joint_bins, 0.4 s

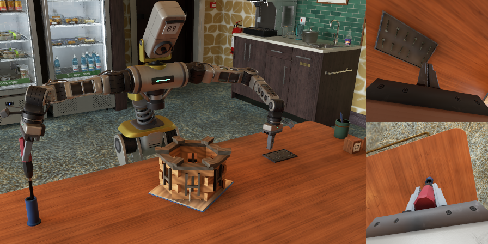R joints 97 77 -81 58 -113 99 -111, 391 -681 264, -1 -29 -96, -100 4 0, 30. L joints 63 76 -79 91 89 -73 28, 407 431 61, 1 -10 -100, 25 -96 10, 2. Torso joints 389. Base. Camera 1688 -857 827, -80 49 -34, 52 85 1

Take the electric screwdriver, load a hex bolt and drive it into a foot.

139 130 140 163 141 160 133 0 132 125 141 139 157 123 212 0 128 128 128 128
